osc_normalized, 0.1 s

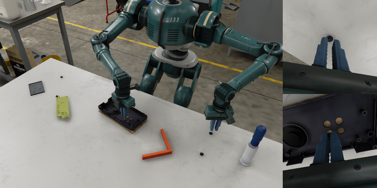R 520 7 41, 0 0 -100, 18 98 0, 5. L 396 416 57, 0 0 -100, 50 -87 0, 11. Base. Camera 1179 497 854, -66 -39 -64, -51 86 0

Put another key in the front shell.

[0.000, 0.000, 0.000, 0.000, 0.000, 0.000, 1.00, 0.000, 0.000, 0.000, 0.000, 0.000, 0.000, 0.81, 0.000, 0.000, 0.000]
